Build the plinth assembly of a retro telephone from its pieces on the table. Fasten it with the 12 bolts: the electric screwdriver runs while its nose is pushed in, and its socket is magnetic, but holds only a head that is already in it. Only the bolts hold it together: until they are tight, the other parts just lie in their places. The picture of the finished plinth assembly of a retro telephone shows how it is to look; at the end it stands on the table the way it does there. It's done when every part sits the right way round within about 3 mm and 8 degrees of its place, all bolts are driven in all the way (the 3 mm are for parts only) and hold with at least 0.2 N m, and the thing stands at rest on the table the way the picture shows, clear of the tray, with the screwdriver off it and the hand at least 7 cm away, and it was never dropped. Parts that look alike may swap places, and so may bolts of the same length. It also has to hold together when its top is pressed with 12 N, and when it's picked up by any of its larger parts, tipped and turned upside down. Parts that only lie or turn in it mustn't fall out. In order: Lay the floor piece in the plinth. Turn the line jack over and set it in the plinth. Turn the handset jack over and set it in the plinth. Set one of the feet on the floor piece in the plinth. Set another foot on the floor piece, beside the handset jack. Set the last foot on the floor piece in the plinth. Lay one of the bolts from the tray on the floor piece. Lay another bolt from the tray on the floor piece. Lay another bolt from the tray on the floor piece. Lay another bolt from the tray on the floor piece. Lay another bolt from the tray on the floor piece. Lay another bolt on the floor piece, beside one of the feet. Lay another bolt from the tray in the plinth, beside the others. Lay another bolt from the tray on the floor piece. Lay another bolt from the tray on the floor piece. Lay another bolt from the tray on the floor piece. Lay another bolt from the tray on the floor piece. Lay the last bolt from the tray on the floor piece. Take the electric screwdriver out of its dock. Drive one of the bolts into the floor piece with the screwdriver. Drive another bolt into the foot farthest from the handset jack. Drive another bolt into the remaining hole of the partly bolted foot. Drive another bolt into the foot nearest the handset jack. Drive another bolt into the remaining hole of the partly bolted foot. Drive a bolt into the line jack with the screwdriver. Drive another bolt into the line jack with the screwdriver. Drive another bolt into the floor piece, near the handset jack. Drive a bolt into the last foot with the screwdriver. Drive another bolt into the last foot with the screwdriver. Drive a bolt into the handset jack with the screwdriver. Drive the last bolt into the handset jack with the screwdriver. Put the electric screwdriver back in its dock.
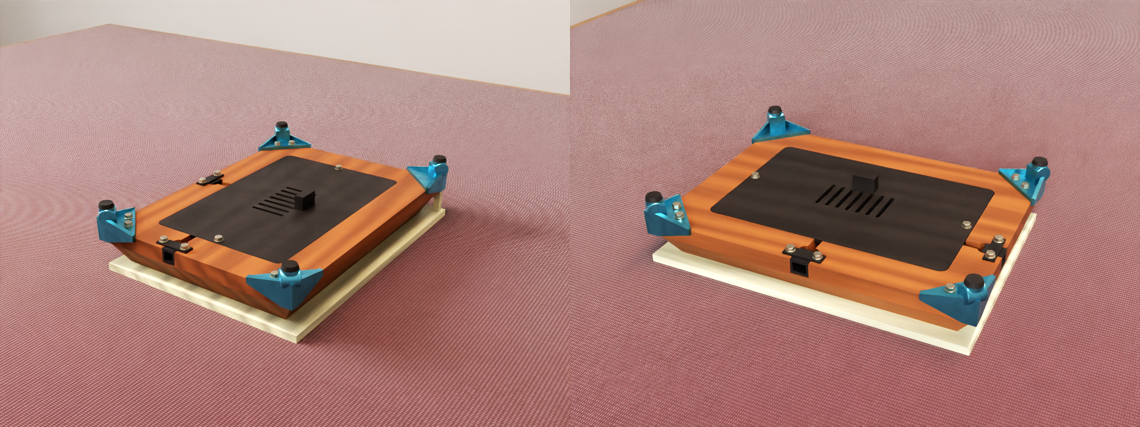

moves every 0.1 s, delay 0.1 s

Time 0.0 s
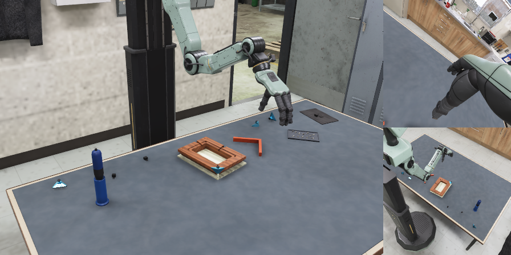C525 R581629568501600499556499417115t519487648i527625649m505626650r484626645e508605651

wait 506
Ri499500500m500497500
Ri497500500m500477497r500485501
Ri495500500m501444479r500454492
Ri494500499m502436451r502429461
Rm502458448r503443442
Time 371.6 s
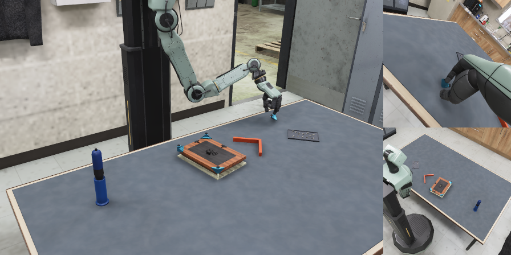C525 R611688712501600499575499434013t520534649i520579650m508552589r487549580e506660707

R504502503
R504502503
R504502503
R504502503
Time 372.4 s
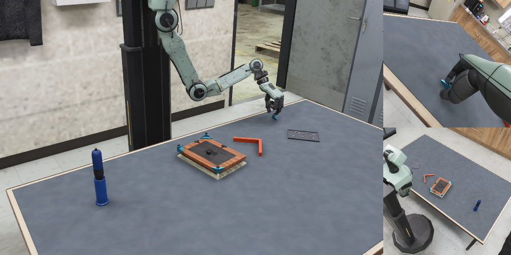C525 R615690714501600499575499434013t520534649i520579650m508552589r487549580e509659709

R501490501
R500487501
R499490500
hold
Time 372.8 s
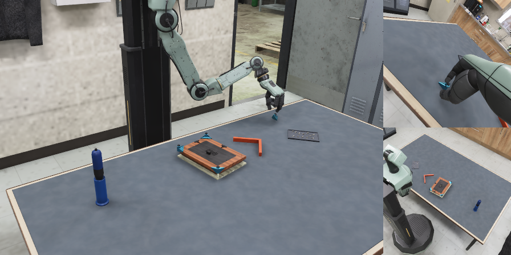C525 R615686715501600499575499434013t520534649i520579650m508552589r487549580e510658709

hold
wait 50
R500499500500499500500
R501496500500495500500
R501494499501491500500
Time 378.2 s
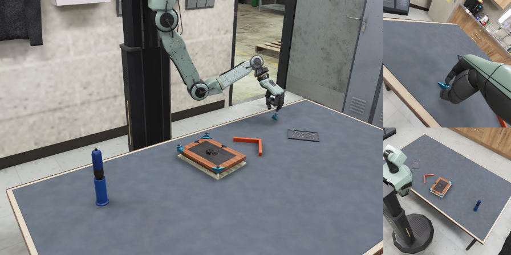C525 R615685715501600499575499434013t520534649i520579650m508552589r487549580e510658709

R501493498501487500500
R501494498501484500500
R501495498501482500500
R501496498501482500500
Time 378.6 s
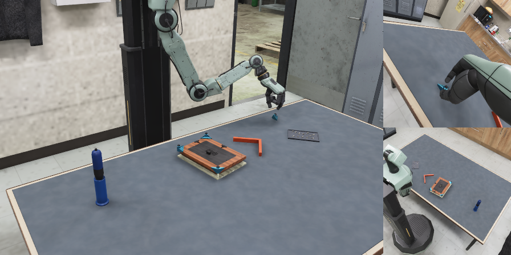C525 R615682714501600500586500450013t520534649i520579650m508552589r487549580e509659707

R501497497501483500500
R501497498501483500500
R501497498501482500500
R501497497501482500500
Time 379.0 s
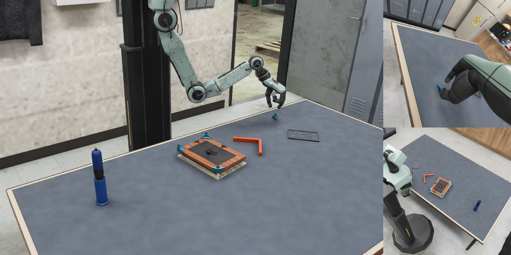C525 R615681714500600501597500475013t520534649i520579650m508552589r487549580e508660703

R502497497501483500500
R502497498501483500500
R501498498501482500500
R501498498501482500500
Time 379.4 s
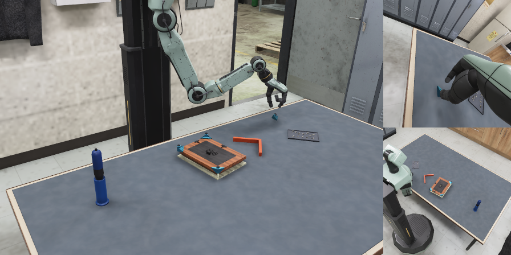C525 R616680713499600502600501502013t520534649i520579650m508552589r487549580e509659700

R501498498501483500500
R501498498502483501500
R502498498502483501500
R502498497501483500500
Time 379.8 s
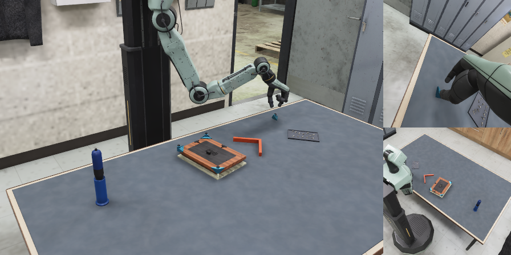C525 R616679712498600503596501529013t520534649i520579650m508552589r487549580e513658697

R501499498501482500500
R501499498501482501500
R501499498501483501500
R501498497501483500500
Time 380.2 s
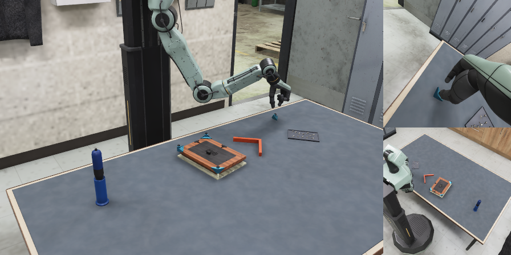C525 R616678711497600504584501554013t520534649i520579650m508552589r487549580e518655694

R501499498501483500500
R502499498501483500500
R502499498501482501500
R502499498501482501500
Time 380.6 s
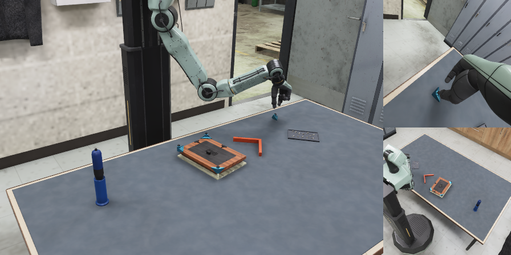C525 R617678710496600504567500574013t520534649i520579650m508552589r487549580e524651691

R502500498501483500500
R501500498501483500500
R500501498501483501500
R501502498500484501500
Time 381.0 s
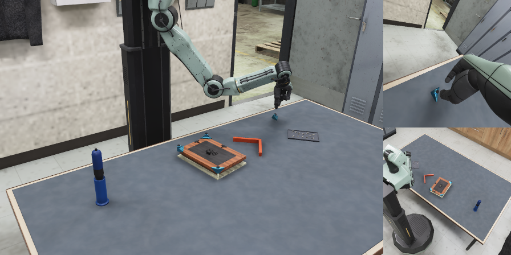C525 R617678709494600504544499590013t520534649i520579650m508552589r487549580e531646689

R501504499500487500500
R500504499501491500500
R500502499500495500500
hold
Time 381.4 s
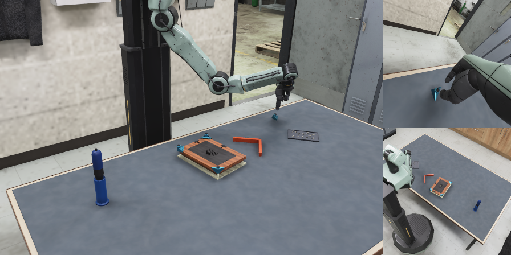C525 R617679708493600503526499597013t520534649i520579650m508552589r487549580e537642688

R500500501500500500500
hold
R500500500
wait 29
R499504500
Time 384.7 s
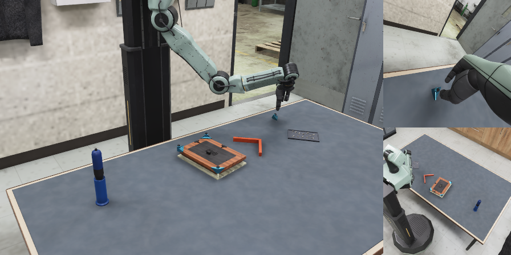C525 R617680708493600503524499597013t520534649i520579650m508552589r487549580e537641688

R497512499
R496517500
R495518500
R495516501
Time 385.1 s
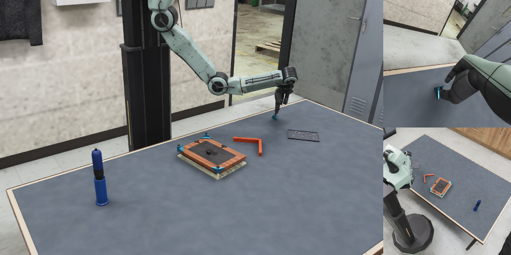C525 R616685708493600503524499597013t520534649i520579650m508552589r487549580e536643688

R498512500
R499509500
R500508500
R500506501
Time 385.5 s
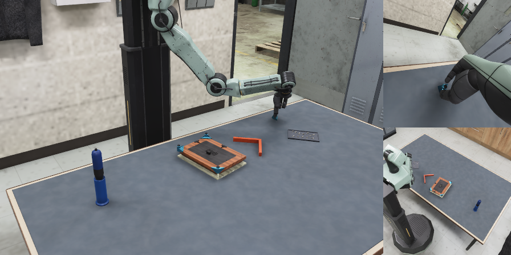C525 R615690708493600503524499597013t520534649i520579650m508552589r487549580e534644688

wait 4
Ri500501500
Rt500504500i500497500
Ri500496500
Rt500504500
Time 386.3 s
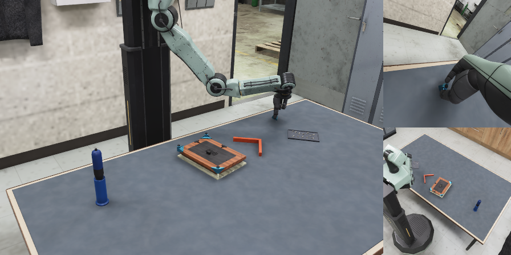C525 R615691708493600503524499597012t520535649i520579650m508552589r487549580e534644688

Rt500504500i501496500
Ri501496500
Rt500504500i501496500
Rt500498500i500496500
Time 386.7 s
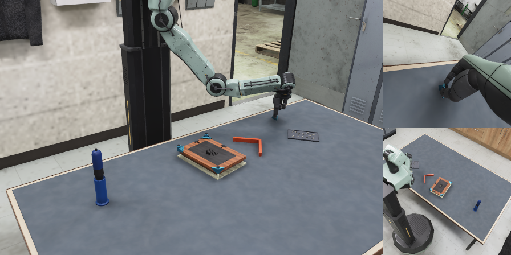C525 R615691708493600503524499597005t520539649i521574650m508552589r487549580e534644688

Rt500502499i500498499
Rt500506498i500495498m500500497r500500497
Rm500500496
Rt500506499r500500496
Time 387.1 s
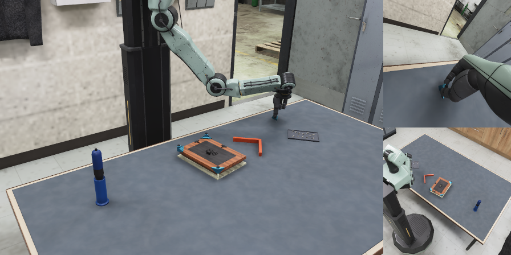C525 R615691708493600503524499597002t520541648i521572649m508553587r487549578e534644688

Rm500500496r500500497
Rm500500496r500500497
Rm500500496r500500497
Rm500500497r500501497
